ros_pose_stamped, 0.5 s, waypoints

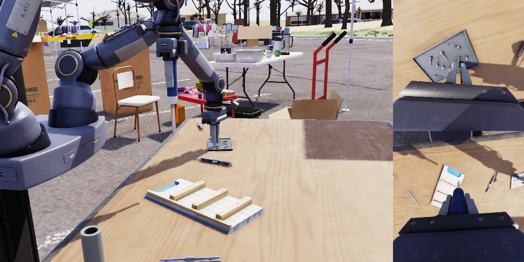R 433 62 1079, -1 -1 -100, 1 100 -1, 31. L 482 448 794, 0 0 -100, -37 -93 0, 9. Base. Camera 738 -965 1231, -22 94 -27, 98 22 -4
right_pose: {position: {x: 0.4332, y: 0.0622, z: 1.0786}, orientation: {x: -0.004, y: -1.000, z: 0.005, w: 0.007}}
right_gripper: {position: 0.0306}
left_pose: {position: {x: 0.4825, y: 0.4485, z: 0.7936}, orientation: {x: 0.982, y: -0.187, z: -0.001, w: 0.001}}
left_gripper: {position: 0.0090}
base: {forward: 0.0000, left: 0.0000, turn_left: 0.000}

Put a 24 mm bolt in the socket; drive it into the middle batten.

right_pose: {position: {x: 0.4331, y: 0.0621, z: 1.0795}, orientation: {x: -0.004, y: -1.000, z: 0.005, w: 0.007}}
right_gripper: {position: 0.0000}
left_pose: {position: {x: 0.4830, y: 0.4485, z: 0.7763}, orientation: {x: 0.983, y: -0.184, z: 0.003, w: 0.003}}
left_gripper: {position: 0.0095}
base: {forward: 0.0001, left: 0.0000, turn_left: 0.000}
